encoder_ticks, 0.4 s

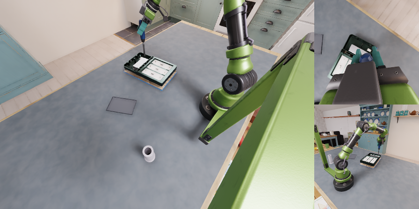R joints 19 35 12 71 6 66 -86, 582 -24 222, 41 38 -83, 72 -69 4, 34. Camera 27 448 533, 36 -41 -84, -75 -67 0
2270,2442,2182,2855,2122,2796,1070,34

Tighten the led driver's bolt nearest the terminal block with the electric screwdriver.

2271,2444,2185,2868,2129,2779,1070,0
